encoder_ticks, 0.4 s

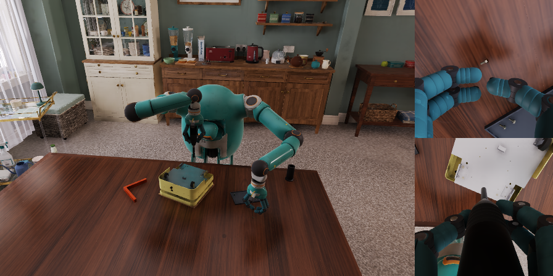R joints 109 50 -53 125 -70 105 8, 327 -69 277, -2 -2 -100, 9 -100 2, 21, tips 0 -20 146, 12 21 146, -12 17 147. L joints 79 57 -60 84 78 -86 106, 556 244 42, 0 0 -100, -46 -89 0, 5, tips 0 12 130, 12 -11 131, -12 -10 131. Torso joints 431. Base. Camera 1551 108 922, -89 -8 -46, -9 100 1
3285,2612,1443,3469,1256,3241,2140,21,0,-20,146,12,21,146,-12,17,147,2948,2694,1370,3006,2939,1070,3249,5,0,12,130,12,-11,131,-12,-10,131,431,0,0,2048

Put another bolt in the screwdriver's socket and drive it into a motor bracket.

3286,2612,1444,3468,1257,3242,2140,6,0,11,130,12,-7,133,-12,-4,138,2930,2679,1360,2984,2923,1096,3187,5,0,11,129,12,-10,131,-12,-10,130,431,0,0,2048
